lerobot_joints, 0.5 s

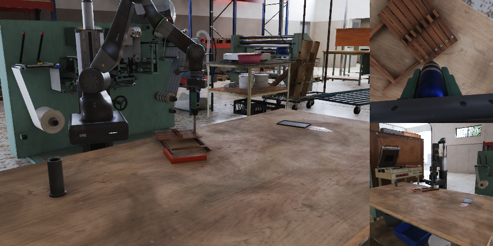R joints -69 36 93 0 52 15, 286 406 154, 0 -1 -100, -81 59 -1, 35. Torso joints 439. Base. Camera 1676 -71 420, -93 29 -23, 30 95 -1
{"j1.pos": -69.2, "j2.pos": 35.5, "j3.pos": 92.7, "j4.pos": -0.5, "j5.pos": 52.1, "j6.pos": 15.4, "grip.pos": 32, "t1.pos": 439.2, "forward.pos": 0.0, "left.pos": 0.0, "turn_left.pos": 0.0}

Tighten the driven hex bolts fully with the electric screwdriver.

{"j1.pos": -69.1, "j2.pos": 36.1, "j3.pos": 93.1, "j4.pos": -0.1, "j5.pos": 50.9, "j6.pos": 15.3, "grip.pos": 24, "t1.pos": 438.3, "forward.pos": 0.0, "left.pos": 0.1, "turn_left.pos": 0.0}
